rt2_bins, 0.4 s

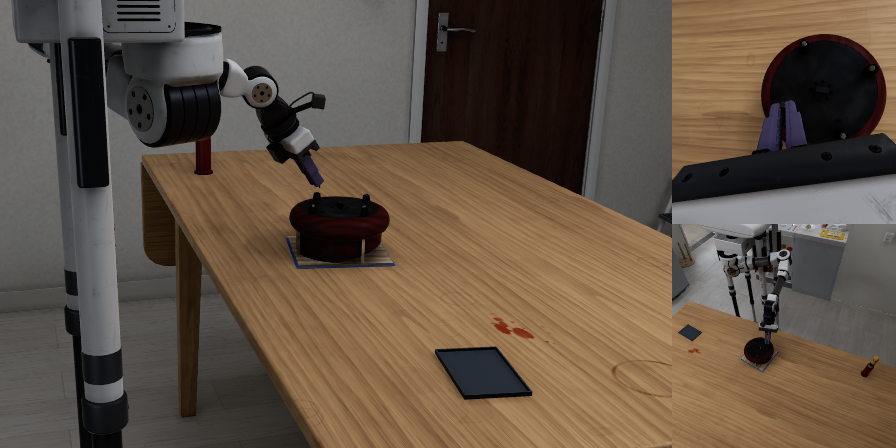R 580 405 898, 55 12 -83, 21 -98 0, 6. Base. Camera 24 -1277 1347, 32 90 -29, 94 -33 3

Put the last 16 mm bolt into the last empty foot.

0 126 136 120 128 128 129 247 128 128 128
